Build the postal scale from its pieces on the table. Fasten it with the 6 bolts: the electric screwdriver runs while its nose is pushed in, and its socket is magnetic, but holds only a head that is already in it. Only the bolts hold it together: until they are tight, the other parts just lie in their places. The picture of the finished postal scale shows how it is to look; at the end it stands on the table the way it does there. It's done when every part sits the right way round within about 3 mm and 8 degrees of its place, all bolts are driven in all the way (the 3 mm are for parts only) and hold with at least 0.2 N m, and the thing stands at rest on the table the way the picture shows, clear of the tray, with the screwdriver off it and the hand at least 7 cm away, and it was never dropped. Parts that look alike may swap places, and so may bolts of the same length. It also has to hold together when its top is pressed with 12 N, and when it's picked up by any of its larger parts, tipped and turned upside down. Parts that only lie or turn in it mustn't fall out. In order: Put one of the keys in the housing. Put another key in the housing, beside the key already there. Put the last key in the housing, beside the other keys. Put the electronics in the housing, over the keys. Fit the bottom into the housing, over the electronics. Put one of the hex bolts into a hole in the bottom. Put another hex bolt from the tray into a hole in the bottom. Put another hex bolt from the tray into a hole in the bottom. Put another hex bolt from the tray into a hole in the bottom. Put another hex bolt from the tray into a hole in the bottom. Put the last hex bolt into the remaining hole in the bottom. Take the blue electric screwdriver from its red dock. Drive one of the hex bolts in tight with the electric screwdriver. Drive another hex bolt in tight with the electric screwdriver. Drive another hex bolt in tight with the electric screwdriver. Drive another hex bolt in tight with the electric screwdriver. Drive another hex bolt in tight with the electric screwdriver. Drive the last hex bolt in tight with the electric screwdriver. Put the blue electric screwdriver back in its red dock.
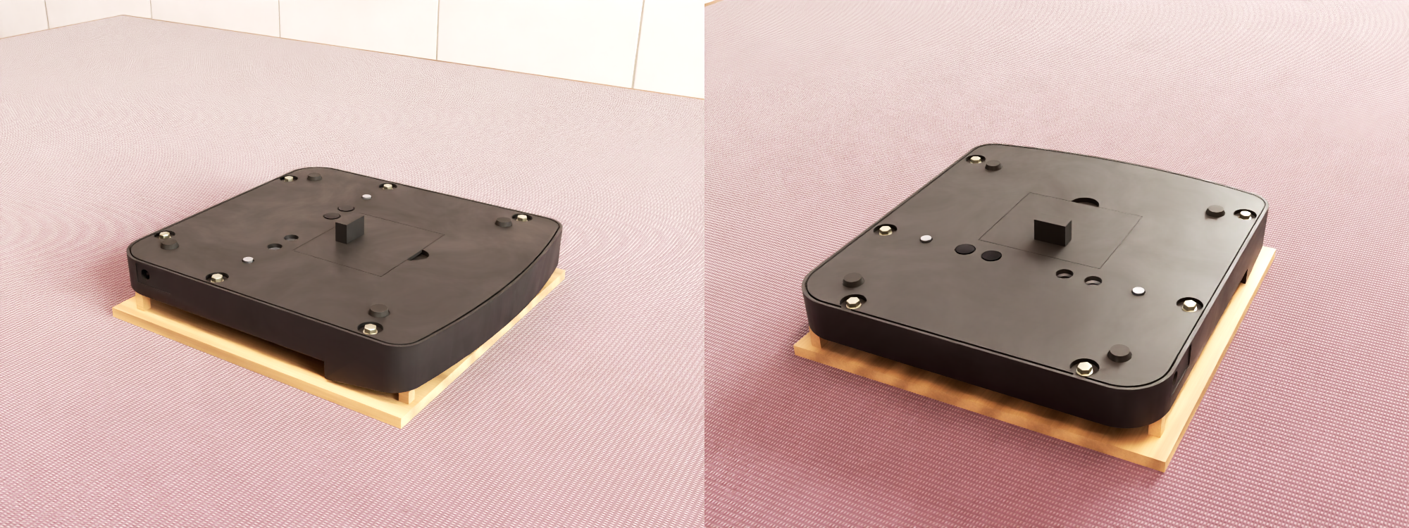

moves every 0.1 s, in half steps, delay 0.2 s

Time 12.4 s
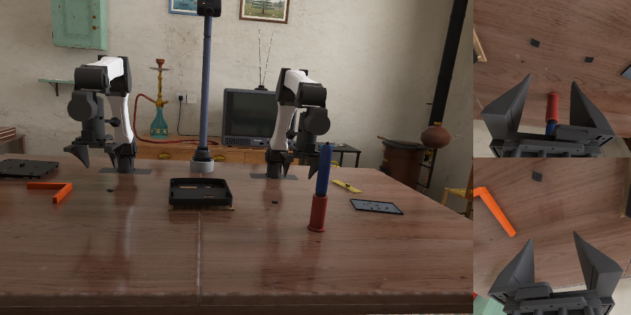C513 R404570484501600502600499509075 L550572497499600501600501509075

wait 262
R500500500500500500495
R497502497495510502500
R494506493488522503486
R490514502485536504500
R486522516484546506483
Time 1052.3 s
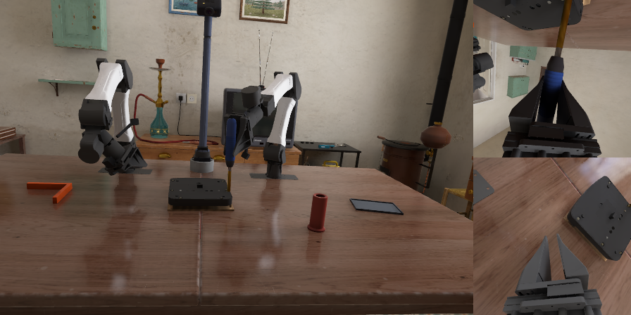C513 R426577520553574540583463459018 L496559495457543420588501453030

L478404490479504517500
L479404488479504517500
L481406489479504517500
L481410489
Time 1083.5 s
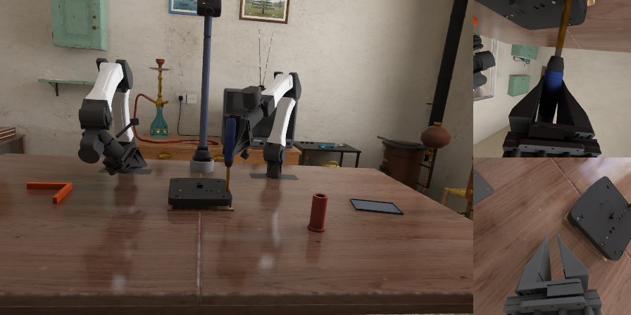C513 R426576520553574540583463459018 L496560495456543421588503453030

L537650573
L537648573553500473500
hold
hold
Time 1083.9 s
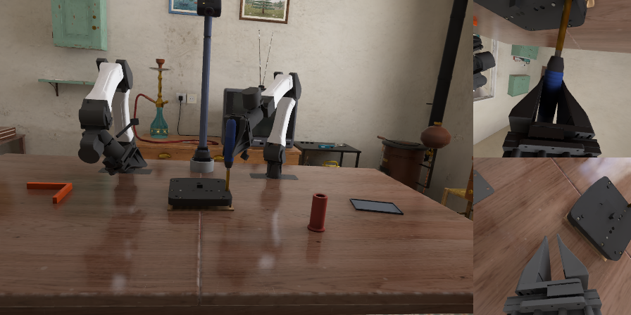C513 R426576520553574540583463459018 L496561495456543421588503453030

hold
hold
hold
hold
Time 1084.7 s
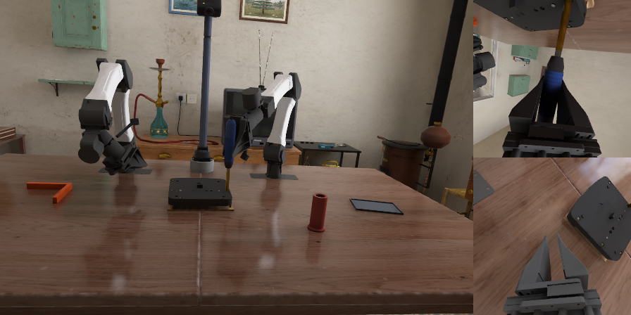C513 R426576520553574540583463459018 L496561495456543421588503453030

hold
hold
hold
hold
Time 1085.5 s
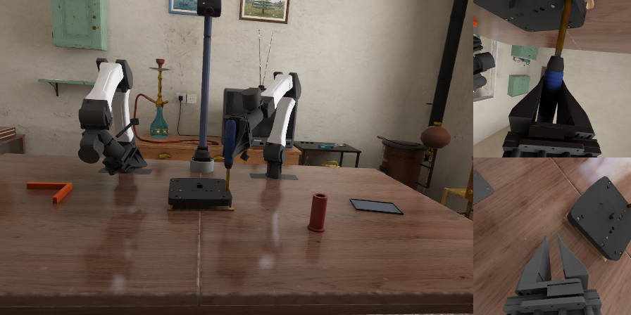C513 R426576520553574540583463459018 L496561495456543421588503453030

hold
hold
hold
L537642573552500472500
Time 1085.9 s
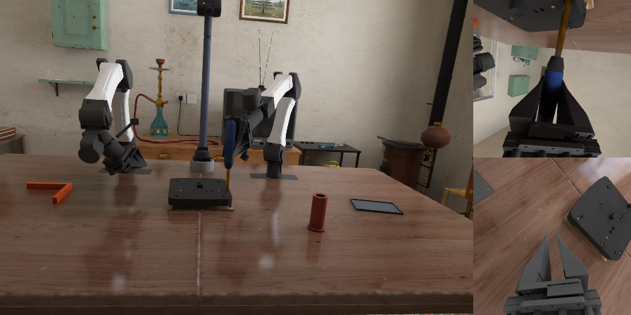C513 R426576520553574540583463459018 L496561495456543421588503453030

hold
hold
hold
hold
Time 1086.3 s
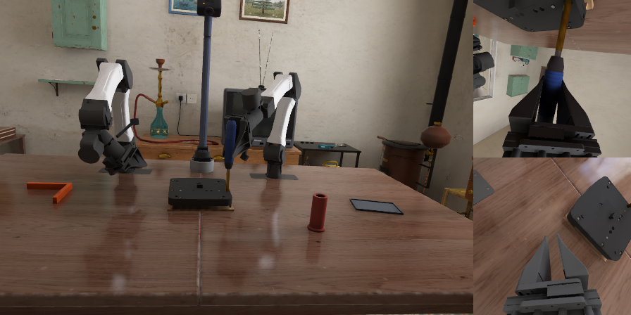C513 R426576520553574540583463459018 L496561495456543421588504453030

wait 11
L537638573
L523594547534500482500
L506530511510502493500
L496494494497502501500
L493474486491502505500
L488468482493506516500
L486462483500510530500
L490462478504512541500
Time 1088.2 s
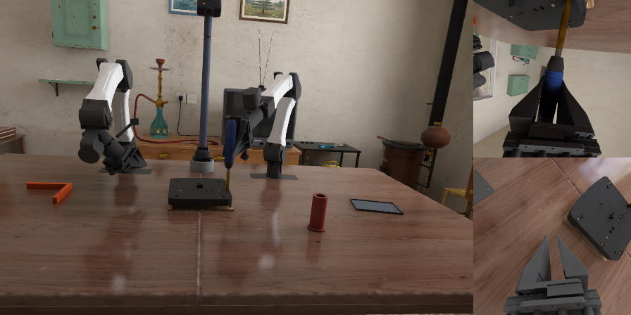C513 R426576520553574540583463459018 L496560494456542421588505453030

L497462477508512547500
L500464476508512547500
L500466476508512545500
L500466476508510545500
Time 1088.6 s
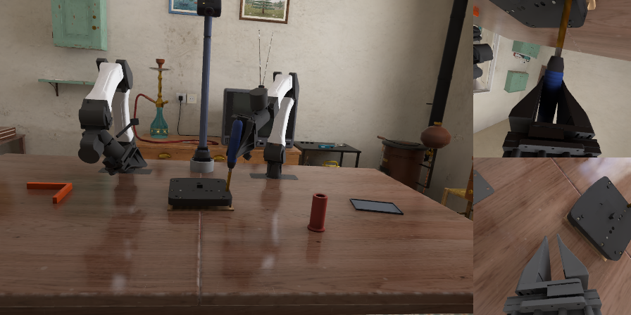C513 R426576520553574540583463459018 L499560492450541424586519454030

L502468477508510545500
L509474474508506541500
L517482471508502536500
L515482472503500528500
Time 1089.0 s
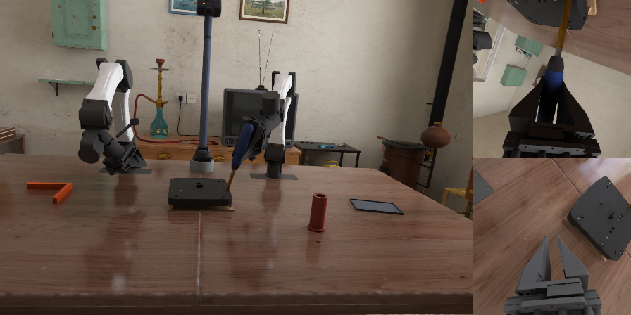C513 R426576520553574540583463459018 L503561490444539427582536456030

L508480477
hold
hold
hold
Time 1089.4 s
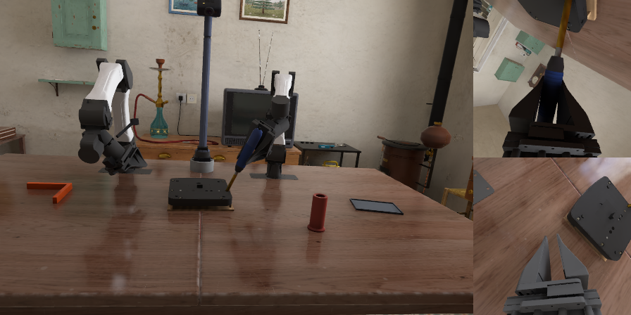C513 R426576520553574540583463459018 L506562488441538429579546460030

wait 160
R499488497499502497500 L496458485486502502500
R492476494496506494500 L499438482482500501500
R483464488495512491500 L504428480478496499500
R473454482491518490500 L511422476479494497500
R466448474487522490500 L519422467481490494500
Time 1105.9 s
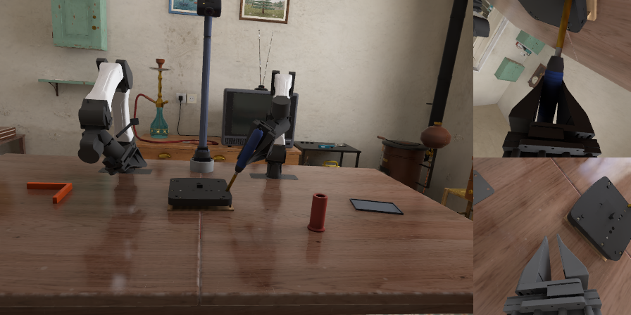C513 R425576519554574540582463457018 L506562488441538429579546460030

R462446472484524491500 L532424453483486490500
R467452477485520494500 L546416435480480485500
R475460482487516494500 L565408422478474481500
R485468489 L586404409477468477500
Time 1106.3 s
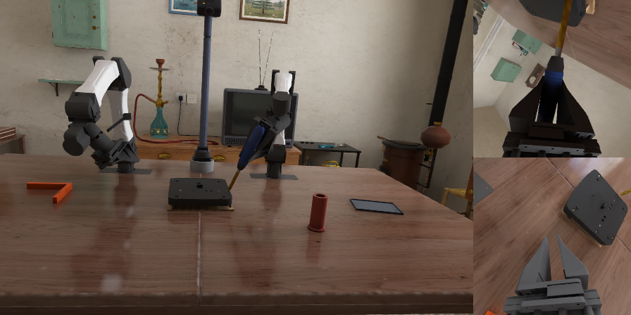C513 R419571516560575529576459450018 L509557486446540426582543463030

R494476493493506495500 L605404402477462472500
L620408402479456469500
L632412403480454467500
L641414409480452465500
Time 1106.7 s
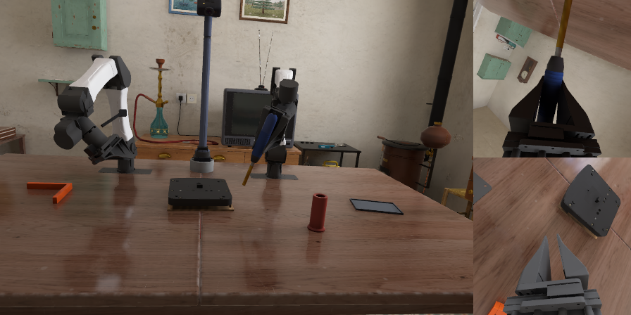C513 R417569515561575526574458448018 L521548474462541417591532475030

L647416414482452466500
L646414422482454466500
L641410429480456467500
L629408437476460470500
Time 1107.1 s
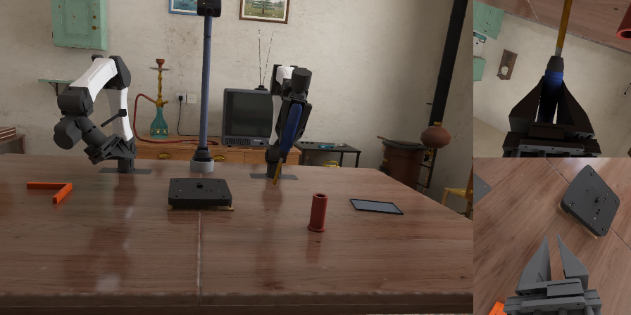C513 R417569515561575526574457448018 L539541463487543410598518495030

L614406441472466474500
L593416449472472479500
L574426456475480482500
L554450467480486487500
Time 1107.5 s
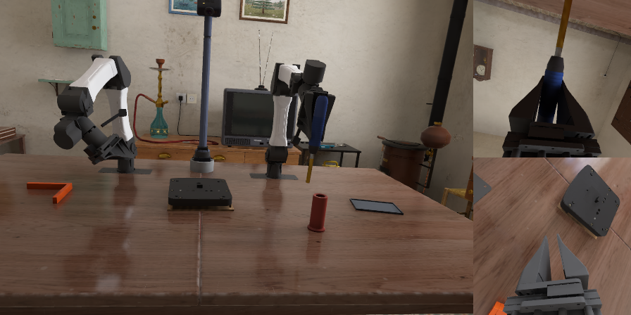C513 R417569515561575526574457448018 L555536456507540409599507511030

L537472475484490491500
L524464485482494492500
L516446489476496494500
L510438491
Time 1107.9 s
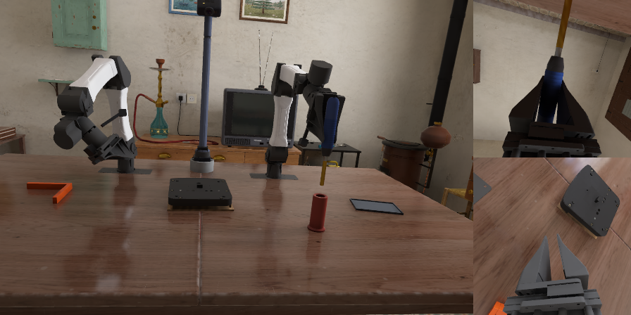C513 R417569515561575526574457448018 L561538455513541410599503516030

L510434491474498495500
hold
hold
hold
hold
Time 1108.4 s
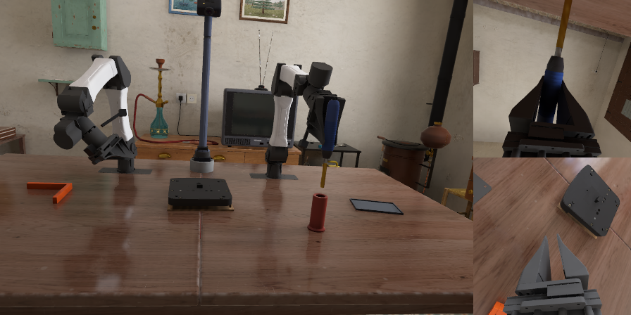C513 R417569515561575526574457448018 L561539455514542410599503516030

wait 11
L510436487476498494500
L512454479480498496500
L507464475482500496500
L496468474484502497500
L492472473
L492476473485504495500
L496480474486502496500
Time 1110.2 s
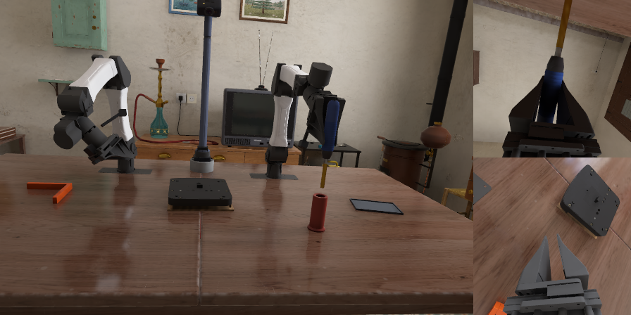C513 R417569515561575526574457448018 L560540455513542410599503516030

L496486474486502496500
L497490472488502497500
L497496468
L499496462
